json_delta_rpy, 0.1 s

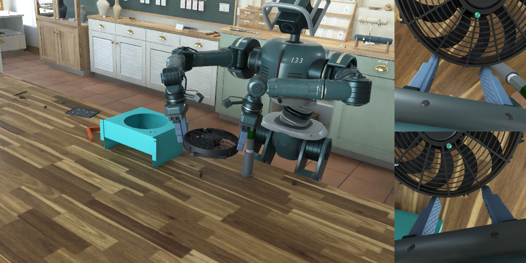R 579 -123 204, -10 18 -98, 89 46 0, 63. L 484 54 198, 7 -16 -98, -88 -48 1, 62. Base. Camera 1630 699 770, -75 -54 -38, -60 80 5

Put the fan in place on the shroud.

{"right": {"grip": 0.55}, "left": {"grip": 0.55}, "base": {"forward": -0.1, "left": -1.7, "turn_left": 0.0}}
